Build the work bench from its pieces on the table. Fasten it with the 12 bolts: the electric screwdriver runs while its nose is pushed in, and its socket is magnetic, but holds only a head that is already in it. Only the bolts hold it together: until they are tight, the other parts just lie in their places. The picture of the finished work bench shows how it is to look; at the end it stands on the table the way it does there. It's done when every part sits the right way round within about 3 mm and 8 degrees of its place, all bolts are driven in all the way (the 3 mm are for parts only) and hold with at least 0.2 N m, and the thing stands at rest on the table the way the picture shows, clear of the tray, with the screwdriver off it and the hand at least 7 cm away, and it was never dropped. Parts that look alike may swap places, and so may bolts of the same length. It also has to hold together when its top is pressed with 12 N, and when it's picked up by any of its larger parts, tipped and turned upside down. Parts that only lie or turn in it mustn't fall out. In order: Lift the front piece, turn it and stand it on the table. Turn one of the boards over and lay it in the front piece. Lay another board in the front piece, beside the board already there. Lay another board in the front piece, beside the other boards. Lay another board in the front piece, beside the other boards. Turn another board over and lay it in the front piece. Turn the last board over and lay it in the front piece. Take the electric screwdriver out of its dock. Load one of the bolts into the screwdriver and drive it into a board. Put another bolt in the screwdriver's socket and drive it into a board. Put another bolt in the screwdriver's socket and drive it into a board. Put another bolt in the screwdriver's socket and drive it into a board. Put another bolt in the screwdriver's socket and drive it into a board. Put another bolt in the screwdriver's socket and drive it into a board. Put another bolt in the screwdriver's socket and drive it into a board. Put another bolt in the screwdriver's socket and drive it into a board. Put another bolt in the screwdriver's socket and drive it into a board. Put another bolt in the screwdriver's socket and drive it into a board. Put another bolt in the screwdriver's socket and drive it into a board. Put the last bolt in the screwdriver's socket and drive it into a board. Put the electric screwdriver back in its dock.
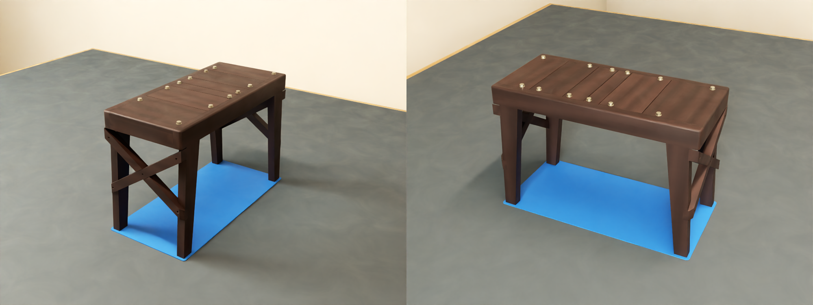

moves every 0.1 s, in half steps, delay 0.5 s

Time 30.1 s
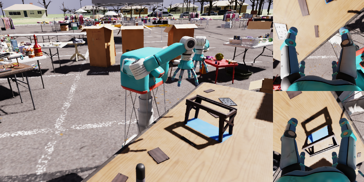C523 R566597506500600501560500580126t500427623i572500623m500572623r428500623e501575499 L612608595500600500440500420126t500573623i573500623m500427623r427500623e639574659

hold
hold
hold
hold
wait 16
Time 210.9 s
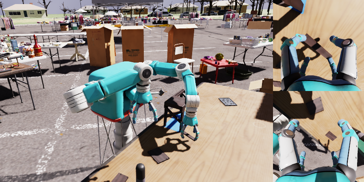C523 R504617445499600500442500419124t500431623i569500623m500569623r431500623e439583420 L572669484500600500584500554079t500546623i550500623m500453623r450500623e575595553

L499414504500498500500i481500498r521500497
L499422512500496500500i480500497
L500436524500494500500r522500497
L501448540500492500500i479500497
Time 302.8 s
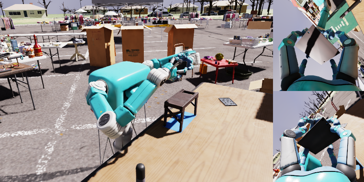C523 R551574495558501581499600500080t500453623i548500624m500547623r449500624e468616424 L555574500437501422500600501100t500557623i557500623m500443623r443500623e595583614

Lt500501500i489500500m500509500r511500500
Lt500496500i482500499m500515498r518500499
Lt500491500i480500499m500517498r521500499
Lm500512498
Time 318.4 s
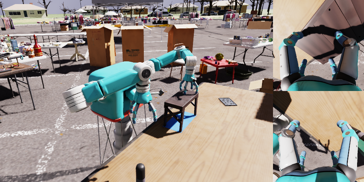C523 R503617445500600501441500419120t500433623i567500623m500566623r433500623e438582421 L590637565500600498440498420109t500561624i560500623m500438623r439500623e588582639

hold
hold
hold
hold
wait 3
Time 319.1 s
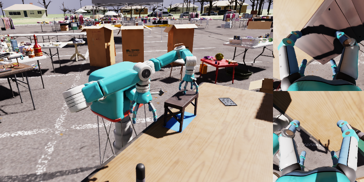C523 R503617445500600501441500419120t500433623i567500623m500566623r433500623e438582421 L589637565500600498440498420109t500561623i561500623m500438623r438500623e587582639

hold
Lt500502500i502500500m500498500r499500500
L499490502
L499482502t500503500i503500500m500498500r498500500
L499472502t500505500i505500500m500496500r495500500
L499464502t500502500i502500500m500498500r498500500
L499466502t500504500i504500500m500496500r496500500
L499474502
L499484502
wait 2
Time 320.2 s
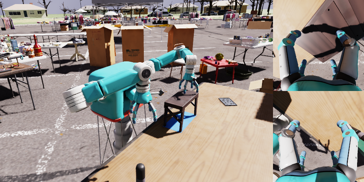C523 R503617445500600501441500419120t500433623i567500623m500566623r433500623e438582421 L590633565500600498440498420117t500566623i566500623m500435623r435500623e587580639

hold
hold
hold
hold
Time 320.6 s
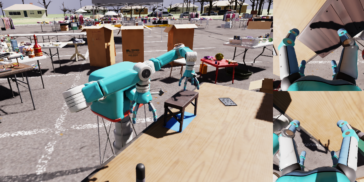C523 R503617445500600501441500419120t500433623i567500623m500566623r433500623e438582421 L590629566500600498440498420123t500569623i569500623m500432623r432500623e587579639

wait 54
Rt500502500i499500500m500499500r501500500
R499496494 L498492499
R498498486500504500500i498500500r502500500 L498486496e499488494
R495500469500510500500t500502500i497500501m500497501r504500501 L496474495502500501500
R494502454500516500500t500506501i491500502m500491502r510500502 L494462491
R494506436499520502500t500510501i485500502m500485502r515500502 L493458490503500500500
R493506421498524499500t500510502i485500502m500485502r515500502 L494458491
R491506414498528499500t500507500i489500500m500489500 L496464492
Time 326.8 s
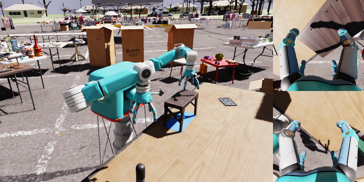C523 R503617443500600501440500420117t500435624i565500623m500565623r435500623e437582421 L590628565500600498440499420124t500569623i569500623m500431623r432500623e587578639

R490508411500528500500t500506500i492500500m500492500r508500500 L496474495
R493508411500528500500t500505499i494500499m500494499r506500499 L497484498
R493508411498528499500t500507499i492500498m500492498r508500498
R493508411497528500500t500509498i491500497m500491497r509500497
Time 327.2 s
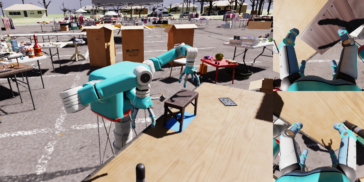C523 R503618430500600501429500429096t500444625i553500625m500553625r447500625e433584420 L589620563500600499440500420124t500569623i569500623m500431623r432500623e587575635

R491508410499530502500t500513498i487500497m500487497r513500497
R491508410500528500500t500499499i506500499m500506499r494500499
R492506413498528499500
R491504424498524499500i511500501
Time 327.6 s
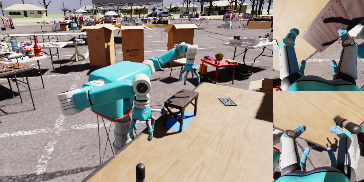C523 R501621410500600501416501446080t500451624i544500624m500544625r456500625e432586420 L588617562500600500440500420124t500569623i569500623m500431623r432500623e587574634

R494502436497520500500
R496500455497514500500
R497500473500510500500
R498498486
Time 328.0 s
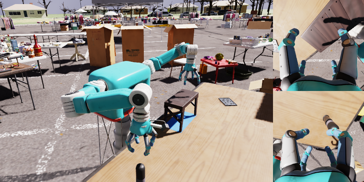C523 R500623390500600501406500466073t500456623i542500623m500542623r458500623e436588419 L588617562500600500440500420124t500569623i569500623m500431623r432500623e587575634

hold
hold
hold
hold
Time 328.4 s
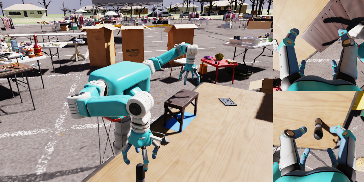C523 R500624380500600501403500477080t500453623i547500623m500547623r454500623e442589419 L588617562500600500440500420124t500569623i569500623m500431623r432500623e587575634

hold
hold
hold
hold
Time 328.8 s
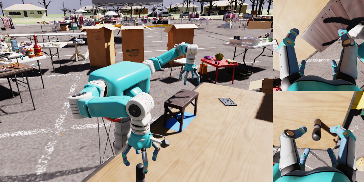C523 R500625379500600501403500477080t500453623i547500623m500547623r453500623e442589419 L588617562500600500440500420124t500569623i569500623m500431623r432500623e587575634

hold
Rt500501500i499500500m500499500r501500500
R498502503
R498508506t500502500i498500500m500498500r502500500
R496520509t500503500i496500500m500496500r504500500
R496532512t500507500i490500499m500490500r510500500
R495542511t500511499i485500498m500485498r515500498
R497546508t500501500i499500500m500500501r500500501e483510500
R496548505i504500501m500505501r495500501
R498548503t500495501i507500501
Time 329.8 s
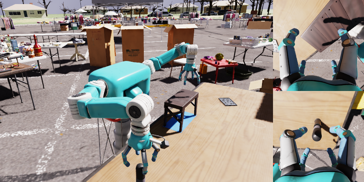C523 R499627380500600501403500477077t500455623i545500623m500545623r455500623e440590419 L588617562500600500440500420124t500569623i569500623m500431623r432500623e587575634

R499548502
R500546500i502500500
R502538501
R499528502
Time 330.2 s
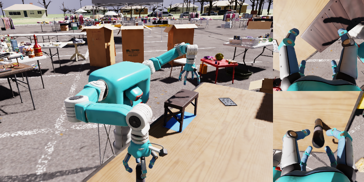C523 R499638382500600501403500478066t500460623i539500623m500539623r461500623e437593418 L588617562500600500440500420124t500569623i569500623m500431623r432500623e587575634

R497518500
R497508500
R499502502
hold
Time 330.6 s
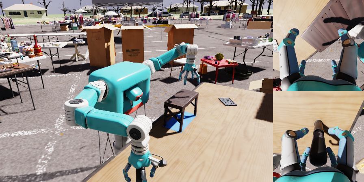C523 R499648382500600501403500478072t500457623i542500623m500543623r457500624e436597418 L588617562500600499440500420124t500569623i569500623m500431623r432500623e587575634

hold
hold
hold
Rt500501500i498500500m500498500r502500500
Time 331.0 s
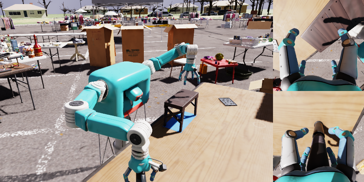C523 R499651382500600501403500478072t500457623i542500623m500543623r457500624e436598418 L588617562500600499440500420124t500569623i569500623m500431623r432500623e587575634

Rt500509499i487500498m500487498r513500498
Rt500519496i474500493m500474493r526500493
Rt500525492i466500487m500466487r534500487
R497498500t500518495i477500492m500477492r523500492
Rt500492503i512500505m500512505r488500505
Rt500487505i515500506m500515506r485500506
Rt500486505i516500505m500517505r483500505
Rt500495501i507500501m500507501r493500501
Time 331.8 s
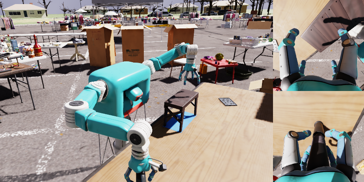C523 R499651382500600501403500478035t500474620i522500619m500522619r478500619e436598418 L588617562500600500440500420124t500569623i569500623m500431623r432500623e587575634

Rt500501500i500500499m500500499r500500499
Rt500503499i496500499m500496499r504500499
Rt500510497i486500496m500486496r514500496
Rt500518494i474500491m500474491r526500491
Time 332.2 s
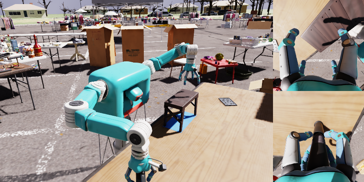C523 R499651382500600501403500478054t500466623i534500624m500534624r466500624e436598418 L588617562500600500440500420124t500569623i569500623m500431623r432500623e587575634

Rt500525489i466500483m500466483r534500483
Rt500496502i505500503m500505503r494500503
Rt500492504i509500504m500510504r490500504
Rt500491504i510500504m500511504r488500504
Rt500495502m500507502r493500502
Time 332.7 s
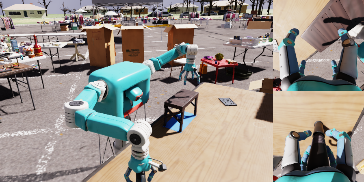C523 R499651382500600501403500478044t500471622i528500622m500528622r472500622e436598418 L588617562500600500440500420124t500569623i569500623m500431623r432500623e587575634

Rt500499500i501500500m500501500r499500500
Rt500501499
Ri498500499
Rt500504500i495500500m500496500r504500500
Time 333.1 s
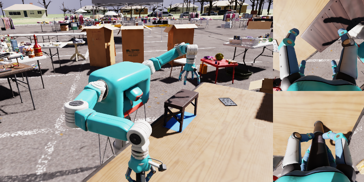C523 R499651382500600501403500478041t500472623i527500623m500527623r473500623e436598418 L588617562500600500440500420124t500569623i569500623m500431623r432500623e587575634

Rt500505500i494500500m500495500r505500500
Rt500505500m500495500r505500500
Rt500505500i494500500m500494500r506500500
Rt500505500i494500500m500495500r505500500
Rt500505500i494500500m500495500r505500500
Rt500500499i499500500m500499500r506500500
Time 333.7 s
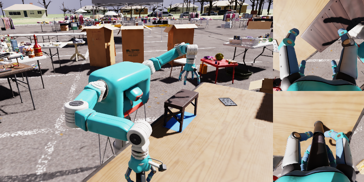C523 R499651382500600501403500478041t500473623i527500624m500528623r472500623e436598418 L588617562500600500440500420124t500569623i569500623m500431623r432500623e587575634

Rt500505498i492500497m500493498r507500498
Rt500515493i478500489m500479490r519500490
Rt500523488i467500480m500469481r530500481
Rt500525486i464500476m500466477r533500477
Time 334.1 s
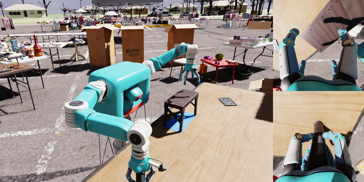C523 R499651382500600501403500478033t500477624i523500624m500523624r478500624e436598418 L588617562500600500440500420124t500569623i569500623m500431623r432500623e587575634

Rr532500478
Rm500467478
Ri466500477
hold
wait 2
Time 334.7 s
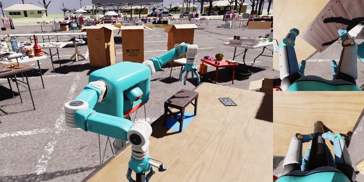C523 R499651382500600501403500477028t500479623i521500623m500521623r480500623e436598418 L588617562500600500440500420124t500569623i569500623m500431623r432500623e587575634

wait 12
Rm501467478
Rm501467478
Rm501467478
Rm501467478
Rm501467478
Rm501467478
Rm501467478
Rm501467478
Rm501467478
Rm501467478
Rm501467478
Rm501467478
Rm501467478
Rm501467478
Rm501467478
Rm501467478
Rm501467478
Rm501467478
Rm501467478
Rm501467478
Rm501467478
Rm501467478
Rm501467478
Rm501467478
Rm501467478
Rm501467478
Rm501467478
Rm501467478
Rm501467478
Rm501467478
Rm501467478
Rm501467478r532499478
Ri466499477m501467478r532499478
Ri466499477m501467478r532499478
Ri466499477m501467478r532499478
Ri466499477m502467478r532499478
Ri466499477m502467478r532499478
Ri466499477m502467478r532499478
Ri466499477m502467478r532499478
Ri466499477m502467478r532499478
Ri466499477m502467478r532499478
Ri466499477m502467478r532499478
Ri466499477m502467478r532499478
Ri466499477m502467478r532499478
Ri466499477m502467478r532499478
Ri466499477m502467478r532499478
Ri466499477m502467478r532499478
Ri466499477m502467478r532499478
Ri466499477m502467478r532499478
Ri466499477m502467478r532499478
R497494500i466499477m502467478r532499478
R497490500i466499477m502467478r532499478
R497480500i466499477m502467478r532499478
R497468500i466499477m502467478r532499478
R499456502t500523487i466499477m502467478r532499478
R500446503i466499477m502467478r532499478
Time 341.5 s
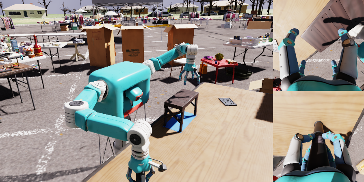C523 R499651382500600501403500477028t500479623i521500623m500521623r480500623e436598418 L588617562500600500440500420124t500569623i569500623m500431623r432500623e587575634

R500440503i466499477m502467478r532499478
R499438502i466499477m502467478r532499478
R499438502i466499477m502467478r532499478
R499440502i466499477m502467478r532499478
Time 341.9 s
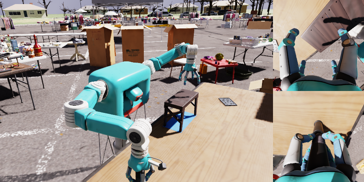C523 R498648381500600501403500478028t500479623i521500623m500521623r480500623e436596418 L588617562500600500440500420124t500569623i569500623m500431623r432500623e587575634

R500440503i466499477m502467478r532499478
R500440507i466499477m502467478r532499478
R500440520i466499477m502467478r532499478
R501442536i466499477m502467478r532499478
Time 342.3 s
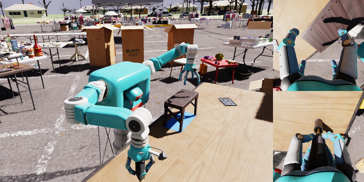C523 R499636381500600501403500478028t500479623i521500623m500521623r480500623e437592418 L588617562500600500440500420124t500569623i569500623m500431623r432500623e587575634

R504446552i466499477m502467478r532499478
R507450569i466499477m502467478r532499478
R508450580i466499477m502467478r532499478
R508452587i466499477m502467478r532499478e487472508
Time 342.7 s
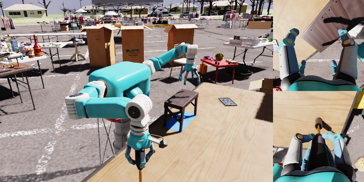C523 R499624383500600501403500477028t500479623i521500623m500521623r480500623e439588419 L588617562500600500440500420124t500569623i569500623m500431623r432500623e587575634

R507452592i466499477m502467478r532499478e489464512
R506454594500500500500i466499477m502467478r532499478
R506454594i466499477m502467478r532499478e498468513
R506454594i466499477m502467478r532499478
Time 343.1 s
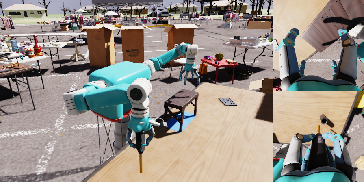C523 R500614395500600501403500477028t500479623i521500623m500521623r480500623e436584420 L588617562500600500440500420124t500569623i569500623m500431623r432500623e587575634

R505454595i466499477m502467478r532499478e509468511
R507456592i466499477m502467478r532499478e512462514
R507458582i466499477m503467478r532499478
R505464571i466499477m503467478r532499478
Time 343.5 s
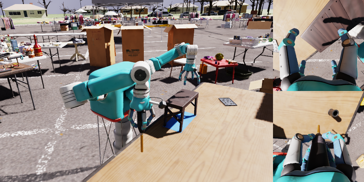C523 R502605415500600500403500477028t500479623i521500623m500521623r480500623e435577423 L588617562500600500440500420124t500569623i569500623m500431623r432500623e587575634

R504472552i466499477m503467478r532499478
R501480536i466499477m503467478r532499478
R500486520i466499477m503467478r532499478
R499492509i466499477m503467478r532499478
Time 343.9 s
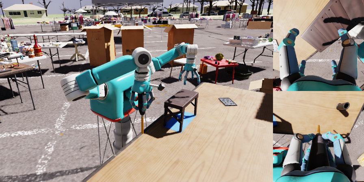C523 R503596434500600500403500477028t500479623i521500623m500521623r480500623e437569425 L588616562500600500440500420124t500569623i569500623m500431623r432500623e587575634

Ri466499477m503467478r532499478
Ri466499477m503467478r532499478
Ri466499477m503467478r532499478
Ri466499477m503467478r532499478
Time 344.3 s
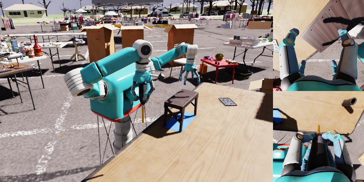C523 R504592444499600500403500477028t500479623i521500623m500521623r480500623e440567427 L588617562500600500440500420124t500569623i569500623m500431623r432500623e587575634

R496494499i466499477m503467478r532499478 L498496499 B498500496
R491494499500502500500i466499477m503467478r532499478 L500496493500502500500 B495500489
R480494498500506500500i466499477m503468478r532499478 L496496485500504500500 B491500480
R468494496498508499500i466499477m503468478r532499478 L493496475500506500500 B486500471
R462496495498508499500i466499477m503468478r532499478 L494496468500508500500 B482499462
R460496493500506500500i466499477m503468478r532499478 L492496467500508500500 B479498454
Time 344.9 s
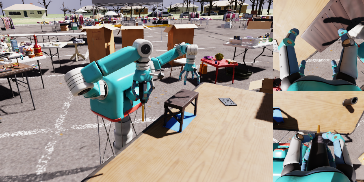C523 R504592445499600500403500477028t500479623i521500623m500521623r480500623e439567427 L588617562500600500440500420124t500569623i569500623m500431623r432500623e587575634

R463496493500508500500i466499477m503468478r532499478e463502507 L490498466500508500500 B475497444
R460496493500508500500i466499477m503468479r532499478 L488498462500510500500e502494460 B472497433
R452492498500510500500i466499477m503468479r532499478 L485496459498510499500 B469497420
R448494497500510500500i466499477m503468479r532499478 L480496456498510499500 B466496409
